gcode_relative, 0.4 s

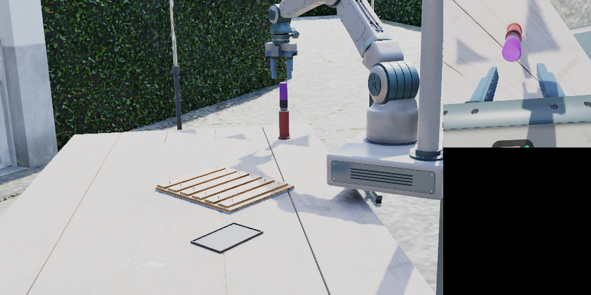R 584 -359 243, 0 0 -100, -99 10 0, 56. Base. Camera -453 1706 574, 52 -82 -25, -85 -53 -4

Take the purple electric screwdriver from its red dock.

G91 G1 X4.6 Y-15.3 Z-0.1
